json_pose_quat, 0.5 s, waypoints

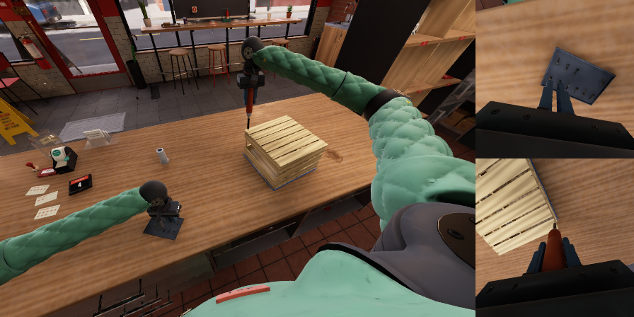R 812 -353 1129, 0 0 -100, 7 100 0, 31. L 531 115 814, -1 -3 -100, 38 93 -3, 9. Base. Head -21 46. Camera 139 -31 1523, 64 -25 -72, -36 -93 0
{"right": {"position": [0.812, -0.353, 1.129], "rotation": [0.000, -0.036, -0.999, -0.001], "gripper": 0.031}, "left": {"position": [0.531, 0.115, 0.814], "rotation": [0.004, -0.192, -0.981, 0.017], "gripper": 0.009}, "base": [0.000, 0.000, 0.000], "head": [-0.371, 0.802]}

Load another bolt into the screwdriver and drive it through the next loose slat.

{"right": {"rotation": [-0.001, -0.036, -0.999, -0.003], "gripper": 0.021}, "left": {"position": [0.517, 0.141, 0.794], "rotation": [0.000, -0.229, -0.974, 0.001], "gripper": 0.010}, "base": [0.000, 0.000, -0.001], "head": [-0.362, 0.803]}
